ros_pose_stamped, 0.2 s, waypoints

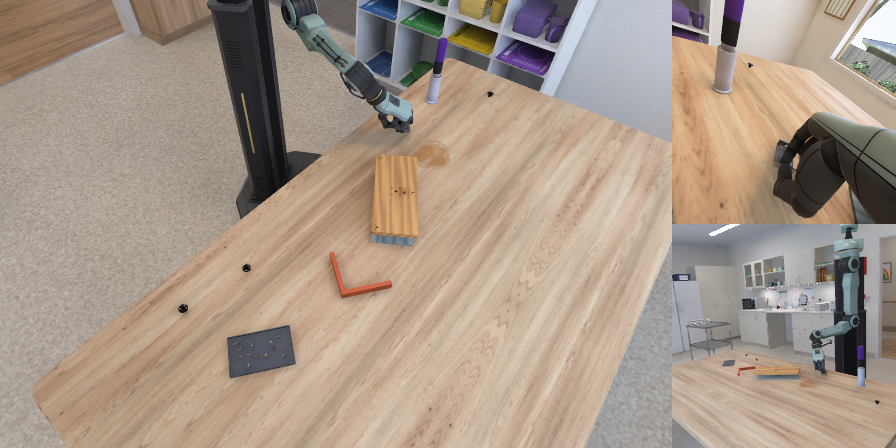R 431 -172 30, 2 15 -99, 100 6 3, 0, tips 23 47 128, 25 63 130, 8 54 76, -13 52 67. Base. Camera 437 -1346 945, -11 62 -78, 98 18 0
pose: {position: {x: 0.4314, y: -0.1721, z: 0.0296}, orientation: {x: -0.682, y: -0.728, z: -0.059, w: 0.045}}
gripper: {position: 0.0000}
thumb: {thumb_x: 0.0225, thumb_y: 0.0474, thumb_z: 0.1280}
index: {index_x: 0.0254, index_y: 0.0633, index_z: 0.1302}
middle: {middle_x: 0.0082, middle_y: 0.0537, middle_z: 0.0759}
ring: {ring_x: -0.0134, ring_y: 0.0521, ring_z: 0.0670}
base: {forward: 0.0000, left: 0.0000, turn_left: 0.000}

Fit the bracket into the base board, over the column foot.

pose: {position: {x: 0.4316, y: -0.2016, z: 0.0455}, orientation: {x: -0.684, y: -0.725, z: -0.059, w: 0.046}}
thumb: {thumb_x: 0.0230, thumb_y: 0.0514, thumb_z: 0.1259}
index: {index_x: 0.0259, index_y: 0.0592, index_z: 0.1280}
middle: {middle_x: 0.0082, middle_y: 0.0532, middle_z: 0.0763}
ring: {ring_x: -0.0133, ring_y: 0.0514, ring_z: 0.0673}
